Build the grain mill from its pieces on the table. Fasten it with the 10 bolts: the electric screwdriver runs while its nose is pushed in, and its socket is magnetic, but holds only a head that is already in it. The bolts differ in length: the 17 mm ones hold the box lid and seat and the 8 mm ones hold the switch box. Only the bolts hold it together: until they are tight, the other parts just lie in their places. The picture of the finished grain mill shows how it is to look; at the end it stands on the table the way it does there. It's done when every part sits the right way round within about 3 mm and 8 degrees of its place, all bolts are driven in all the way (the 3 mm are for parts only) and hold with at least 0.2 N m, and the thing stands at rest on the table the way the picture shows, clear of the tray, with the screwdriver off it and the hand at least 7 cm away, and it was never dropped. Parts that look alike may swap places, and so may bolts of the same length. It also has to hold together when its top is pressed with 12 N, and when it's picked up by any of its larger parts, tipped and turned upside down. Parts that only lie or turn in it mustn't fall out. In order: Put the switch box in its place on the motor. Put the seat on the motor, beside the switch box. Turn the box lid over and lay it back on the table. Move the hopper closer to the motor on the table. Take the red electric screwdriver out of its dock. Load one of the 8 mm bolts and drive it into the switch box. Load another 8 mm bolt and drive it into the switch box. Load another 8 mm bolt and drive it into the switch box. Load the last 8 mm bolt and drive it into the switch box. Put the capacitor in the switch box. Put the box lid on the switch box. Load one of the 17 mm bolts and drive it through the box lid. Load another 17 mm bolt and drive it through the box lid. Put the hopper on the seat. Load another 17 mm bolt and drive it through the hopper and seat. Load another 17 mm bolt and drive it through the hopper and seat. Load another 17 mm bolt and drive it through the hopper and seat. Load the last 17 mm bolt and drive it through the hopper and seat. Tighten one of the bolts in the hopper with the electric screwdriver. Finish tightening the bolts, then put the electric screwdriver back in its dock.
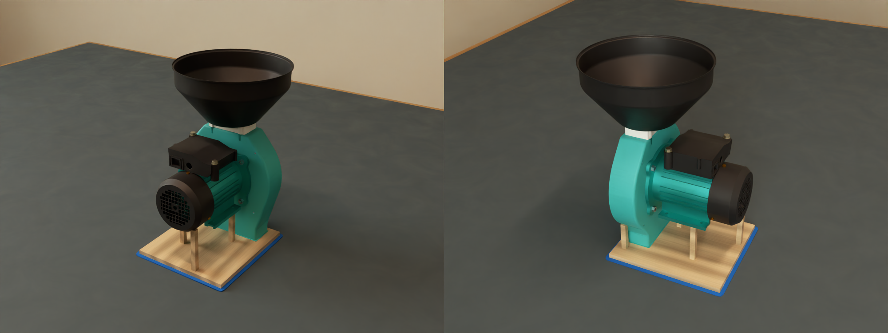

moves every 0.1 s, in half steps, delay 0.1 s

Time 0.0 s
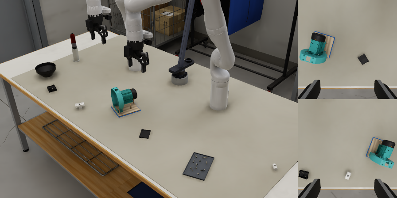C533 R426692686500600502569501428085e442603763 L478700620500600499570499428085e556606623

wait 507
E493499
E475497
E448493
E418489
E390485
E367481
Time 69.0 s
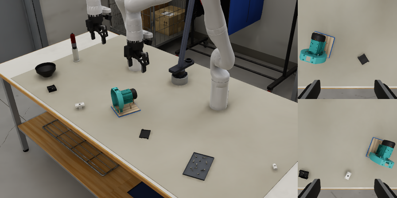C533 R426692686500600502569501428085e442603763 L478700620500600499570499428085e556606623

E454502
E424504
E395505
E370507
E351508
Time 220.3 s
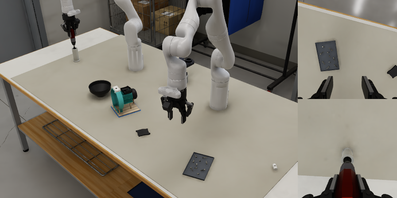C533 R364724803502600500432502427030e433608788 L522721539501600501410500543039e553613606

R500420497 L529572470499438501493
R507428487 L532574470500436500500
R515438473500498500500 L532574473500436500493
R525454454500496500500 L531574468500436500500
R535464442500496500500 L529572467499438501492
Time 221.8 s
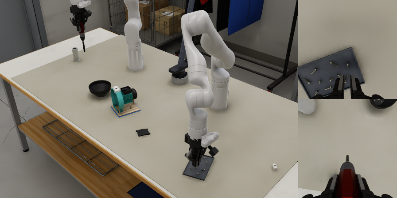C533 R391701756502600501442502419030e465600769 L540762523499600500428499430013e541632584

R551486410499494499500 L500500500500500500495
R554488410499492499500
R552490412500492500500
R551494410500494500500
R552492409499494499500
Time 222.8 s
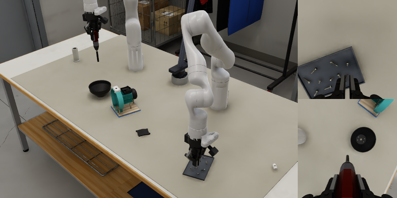C533 R420696706501600501452502412030e466599768 L540762523499600501428500430006e541632584

R551490410499492499500e426504484
R551492410499494499500
R552490409497494500500
R552490409499492499500
R554492410500492500500
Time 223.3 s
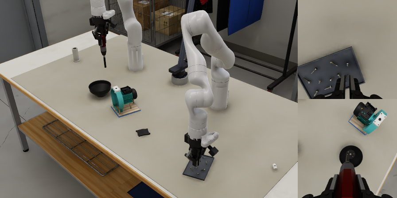C533 R432694685502600501457502410030e450601762 L540762523499600501428500430006e541632584

R554492410500494500500
R554492410500494500500
R552492409497492500500
R550494409497492500500
R550492409499492499500
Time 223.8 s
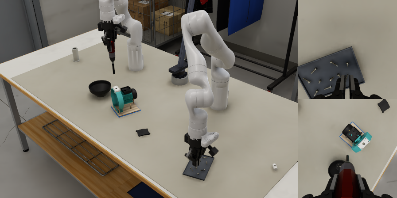C533 R446692662502600501463502407030e437607742 L540762523499600501428500430006e541632584

R550490409500494500500
R552490409499494501500
R552490409499494501500
R551492413500492500500
R548492422500494500500
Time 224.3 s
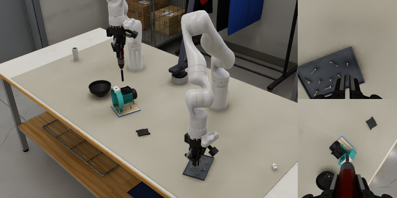C533 R459690638502600502468502405030e439618715 L540762523499600501428500430006e542632584

R543494433497494500500
R532494447
R521494462
R511496480
R504496493500498500500
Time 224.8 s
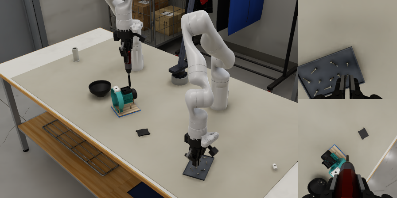C533 R468688624502600501472502404030e448628697 L540762523499600501428500430006e541632584

hold
R500498500
hold
hold
hold
hold
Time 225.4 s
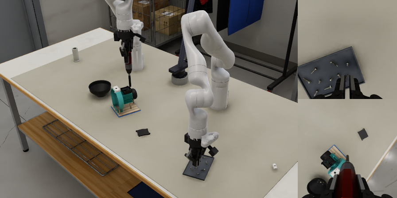C533 R468688623502600502472502404030e449629696 L540762523499600501428500430006e541632584

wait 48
L500502500
L500504500
L500512500
L500520500500498500500
L501526501
L500530500500496500500
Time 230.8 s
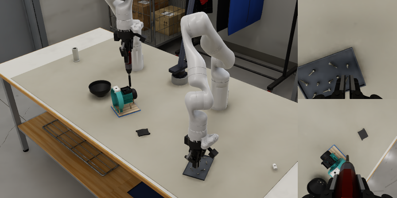C533 R468688623502600501472502404030e449629696 L540765523499600501429500430006e541634583

L499530499
L500530500500498500500
L501522499
L500518500
L499512501
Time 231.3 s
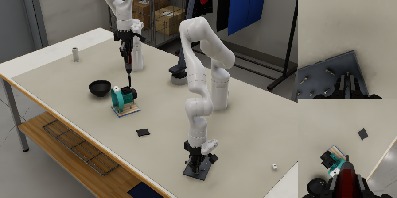C533 R468688623502600501472502404030e449629696 L540772523499600501430500428006e540637580

L500508500
L500506500500500500493
hold
hold
hold
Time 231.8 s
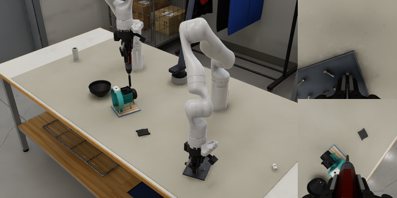C533 R468688623502600501472502404030e449629696 L539773523499600501430500428002e539638580

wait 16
R500500500 L500500500
R500504500 L500496500
R500510500 L497486506501504501500
R499516501 L493478510501510501500
R499518501 L486472517506518503500
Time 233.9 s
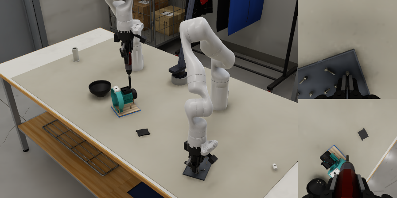C533 R468690623502600502472502404030e449629697 L539771523498600501429500430002e540638580

R500518500 L479474530511530505500
R501514501 L472474540513542510500
R500514500 L465478550516550513500
L461486560517556514500
R500502500 L460484559517558517500
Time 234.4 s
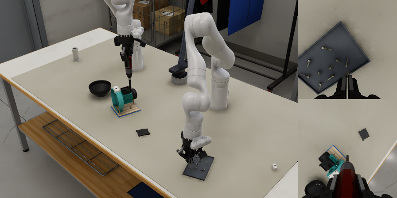C533 R468695624502600502472502404030e447628697 L532765533494599513409500458002e545633582

L457486559516560521500
L457486556516558524500
L458484557516558527500
L458484557515558528500
L457486559513556530500
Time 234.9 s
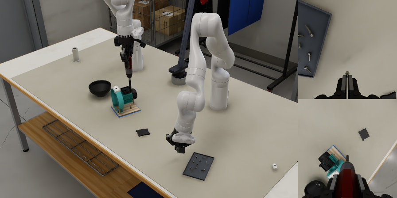C533 R468695624502600501472502404030e447628698 L521761548486594531402483509002e551632579

L456486560512556531500
L457486561510554535500
L457484559509552537500
L458484557510552538500
L458484560509552539500
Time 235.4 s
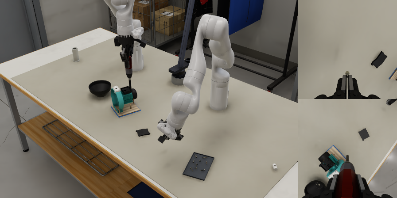C533 R468695624502600501472502404030e447628698 L509757563479585548427454551002e557634575

L461486560508548541500
L458486560506546545500
L458486560506546545500
L458486560505544547500
L458484560504542548500
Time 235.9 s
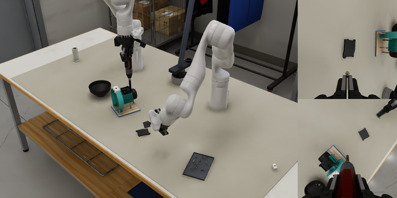C533 R468695624502600501472502404030e447628698 L498753579473573563478432570002e562639569

L460484559504542551500
L460482559502540552500
L460484559502538552500
L458484557502534555500
L457484559501532557500
